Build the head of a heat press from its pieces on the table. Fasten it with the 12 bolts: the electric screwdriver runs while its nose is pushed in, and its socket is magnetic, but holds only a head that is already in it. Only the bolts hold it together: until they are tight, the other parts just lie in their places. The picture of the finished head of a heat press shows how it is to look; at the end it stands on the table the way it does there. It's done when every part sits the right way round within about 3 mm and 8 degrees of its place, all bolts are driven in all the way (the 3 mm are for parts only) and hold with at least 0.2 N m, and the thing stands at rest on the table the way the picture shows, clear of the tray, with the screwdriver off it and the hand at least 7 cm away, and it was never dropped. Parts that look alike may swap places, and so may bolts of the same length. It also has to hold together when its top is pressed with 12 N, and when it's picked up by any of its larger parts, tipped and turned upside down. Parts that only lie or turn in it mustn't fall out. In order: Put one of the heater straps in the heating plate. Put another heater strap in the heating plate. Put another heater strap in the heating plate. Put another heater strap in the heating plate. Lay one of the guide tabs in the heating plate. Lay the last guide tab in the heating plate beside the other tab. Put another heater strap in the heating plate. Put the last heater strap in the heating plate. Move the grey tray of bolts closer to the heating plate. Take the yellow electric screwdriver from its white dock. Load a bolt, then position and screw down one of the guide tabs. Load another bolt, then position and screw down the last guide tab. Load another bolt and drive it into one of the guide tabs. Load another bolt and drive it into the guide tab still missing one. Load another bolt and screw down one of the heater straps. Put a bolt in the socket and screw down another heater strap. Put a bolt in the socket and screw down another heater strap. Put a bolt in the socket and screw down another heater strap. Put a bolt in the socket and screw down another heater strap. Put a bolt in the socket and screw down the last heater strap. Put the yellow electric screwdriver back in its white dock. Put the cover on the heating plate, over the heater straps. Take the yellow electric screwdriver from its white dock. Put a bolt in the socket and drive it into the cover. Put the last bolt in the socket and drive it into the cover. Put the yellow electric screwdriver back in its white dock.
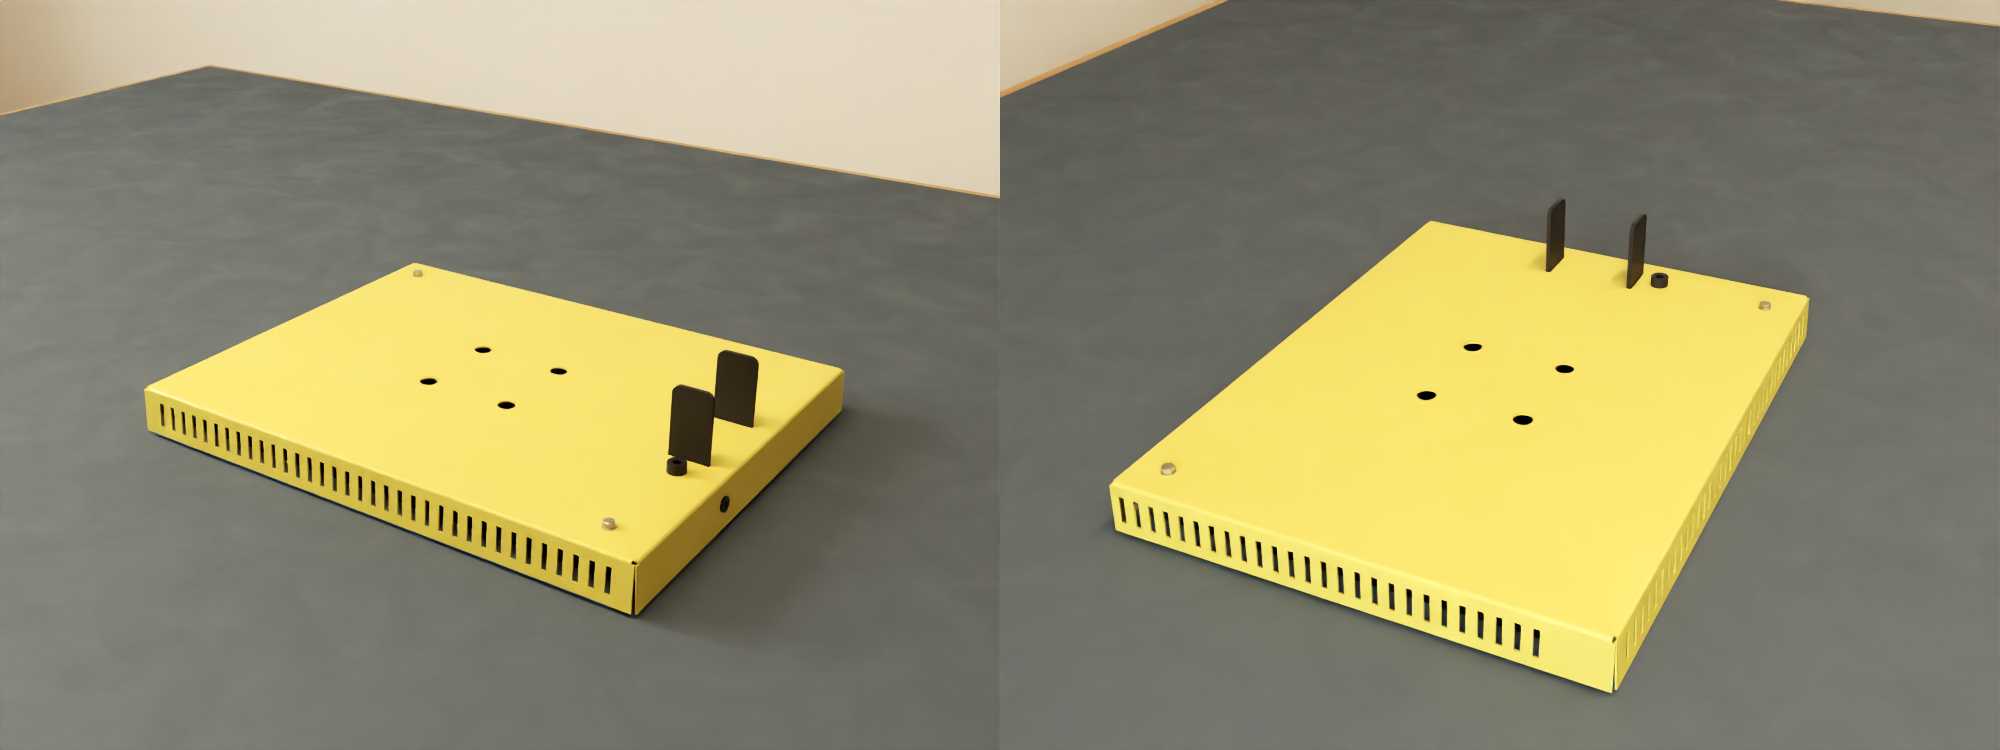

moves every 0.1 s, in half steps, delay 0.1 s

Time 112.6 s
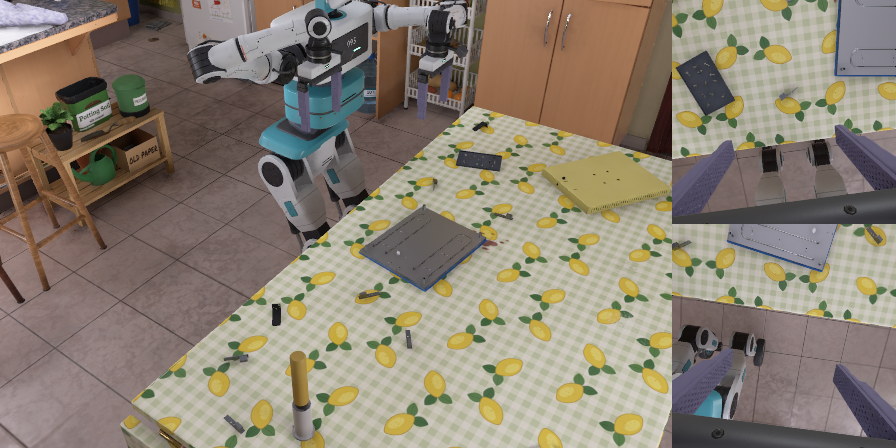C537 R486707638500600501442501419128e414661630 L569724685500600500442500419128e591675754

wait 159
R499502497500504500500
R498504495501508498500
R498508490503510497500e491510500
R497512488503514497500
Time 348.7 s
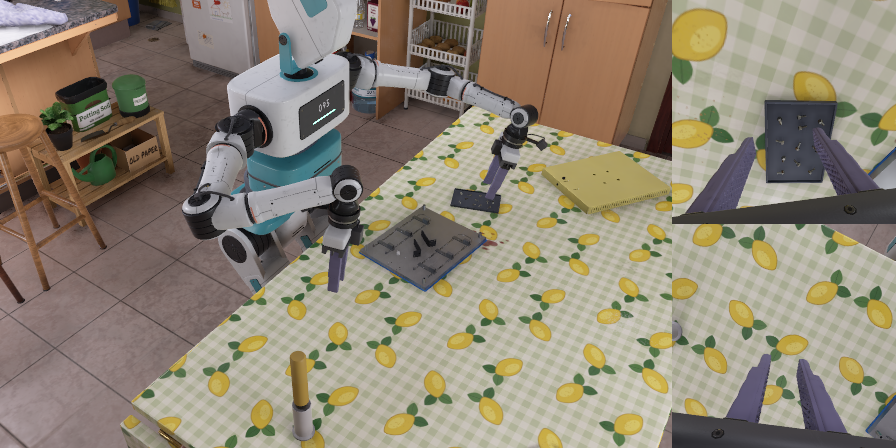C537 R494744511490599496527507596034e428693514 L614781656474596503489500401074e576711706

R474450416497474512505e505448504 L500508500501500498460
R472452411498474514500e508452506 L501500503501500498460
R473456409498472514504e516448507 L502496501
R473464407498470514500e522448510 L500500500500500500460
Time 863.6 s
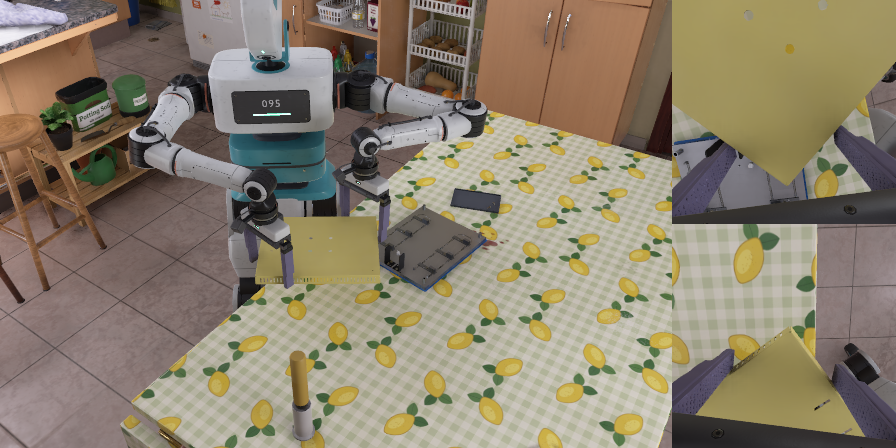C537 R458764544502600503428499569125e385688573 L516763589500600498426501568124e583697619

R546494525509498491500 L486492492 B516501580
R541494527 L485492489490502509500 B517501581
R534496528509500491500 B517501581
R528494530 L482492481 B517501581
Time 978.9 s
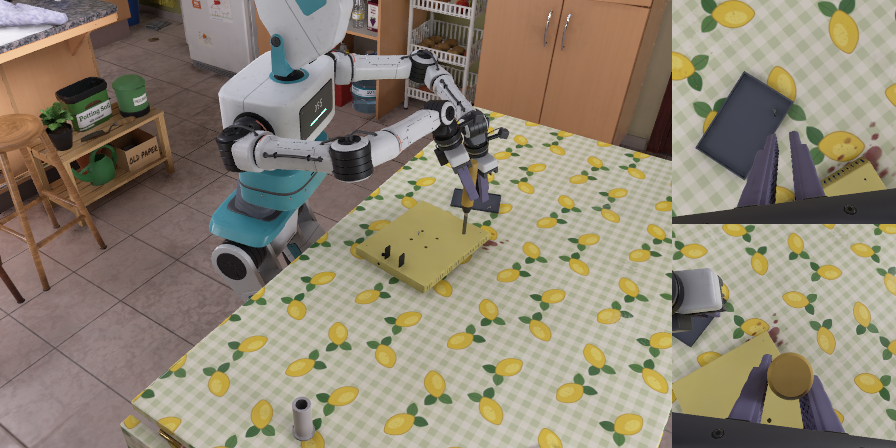C537 R583737590540591506513500401031e503674532 L602772634521597509540500408015e561695698

R428482440e442486433 L421470441499500506500
R429478438 L420468443497500507500
R428480440 L420468443497500507500
R430482441 L422470444498500505500
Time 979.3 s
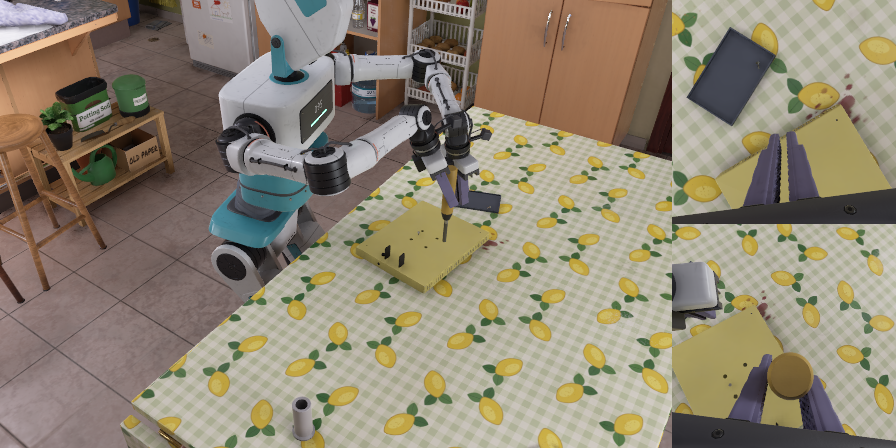C537 R567734577540591506513500401031e490672517 L585765621517598507540500408009e562691691

R431482439 L422470448498500505500
R431484439 L428472455498500505500
R434486442 L445478462
R441486450e427502468 L464488473498500504500e499490473
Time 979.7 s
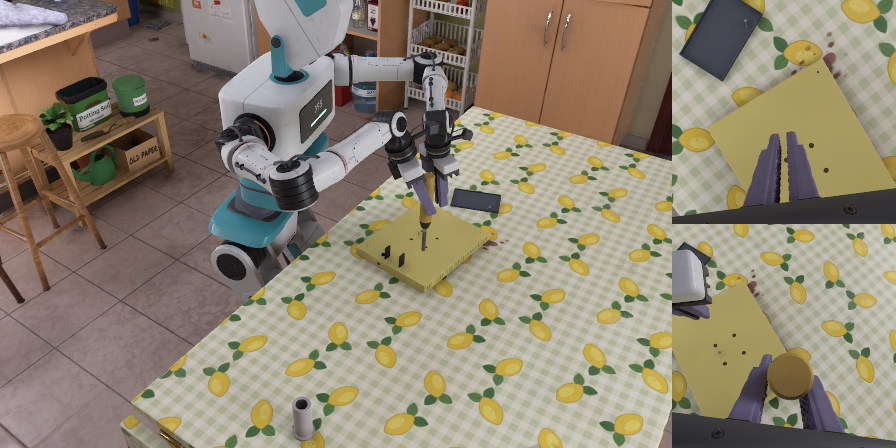C537 R554731566540591506513500401031e473672505 L570760611514599506540500408009e563690682

R453490462 L483494488
R468494475
R486496487
hold
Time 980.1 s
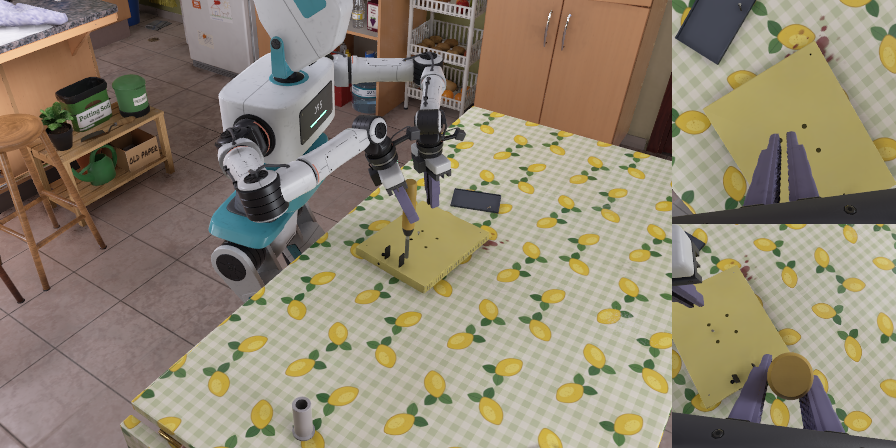C537 R541729556540592506513500401031e460673499 L563757607512599505540500408009e563689678

R500498500
hold
hold
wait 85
L495506496500504504500
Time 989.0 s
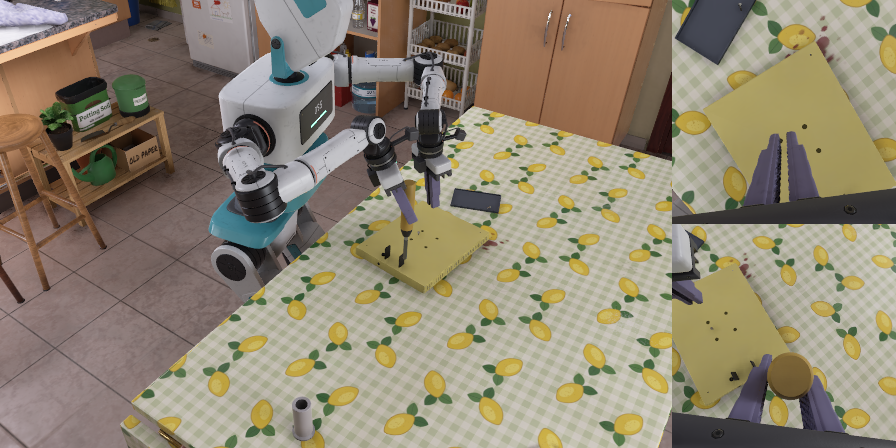C537 R541729555539592506513500401031e460674499 L563757607512599505540500408009e563689678

L488514492499514513500
L480526487497524523503
L475538482492534532500
L473548482491536531504
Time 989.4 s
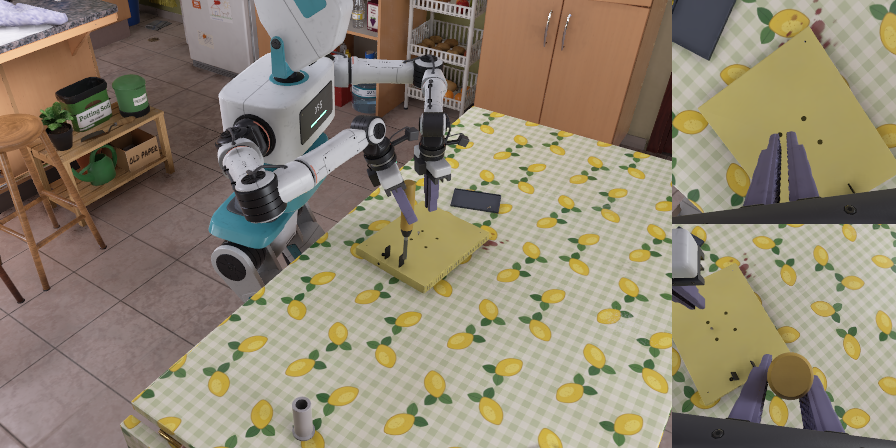C537 R541729555540592506513500401031e460674499 L561760605503600504531503405009e563692678

L480556487490530526500
L485554494493520516500
L492544499497508507500
L497528501499502502500
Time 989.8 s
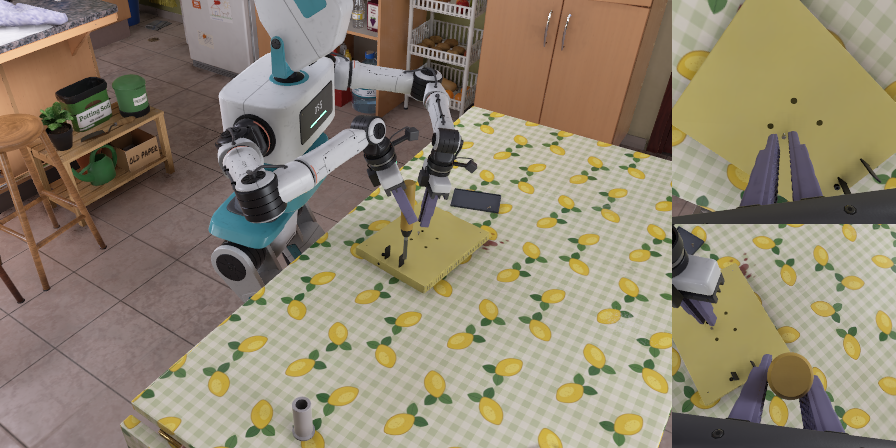C537 R541729555539592506513500401031e460674499 L556772602483599499508501400013e562701678

L500512500
hold
hold
hold
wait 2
